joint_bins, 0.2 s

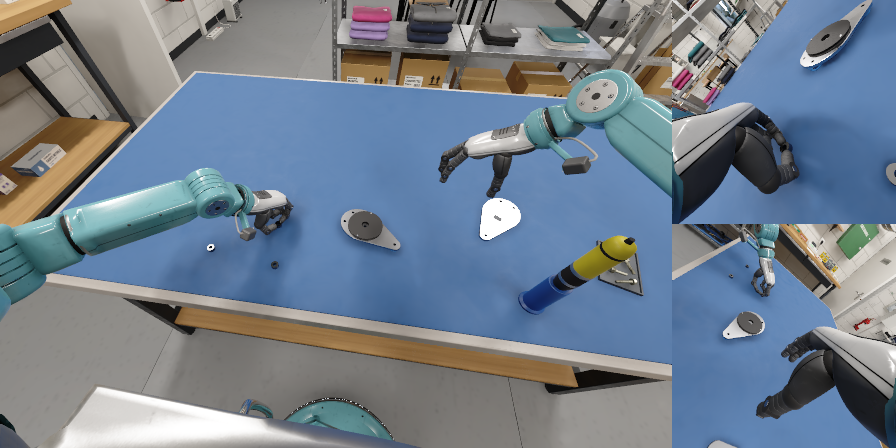R joints 79 39 -64 73 96 -69 -44, 597 -192 908, 1 0 -100, 34 94 0, 80, tips 16 1 126, 21 95 126, 4 97 125. L joints 55 51 -67 98 48 -45 21, 535 219 755, 0 0 -100, -87 49 0, 4, tips 18 -33 106, 18 -60 107, 6 -44 64. Torso joints 254. Base. Head 9 53. Camera 162 12 1300, 59 10 -80, 16 -99 0

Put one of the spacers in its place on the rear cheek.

128 128 128 128 128 128 128 214 128 128 128 128 128 128 128 128 128 134 131 123 132 129 127 132 0 128 128 128 128 128 128 128 128 127 128 128 128 128 128 128
